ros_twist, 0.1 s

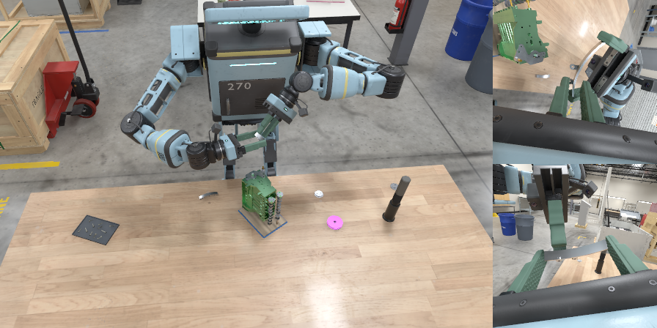R 432 -12 364, -23 97 7, 91 19 37, 88. L 402 7 366, 40 -63 -66, 13 -68 72, 17. Base. Camera 1338 -128 1191, -69 6 -72, 9 100 0

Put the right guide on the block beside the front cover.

right_twist: {linear: {x: 0.000, y: 0.000, z: 0.000}, angular: {x: 0.00, y: 0.00, z: 0.00}}
right_gripper: {position: 0.078}
left_twist: {linear: {x: 0.008, y: -0.012, z: -0.016}, angular: {x: 0.00, y: 0.00, z: 0.00}}
left_gripper: {position: 0.017}
cmd_vel: {linear: {x: 0.000, y: 0.000}, angular: {z: 0.00}}
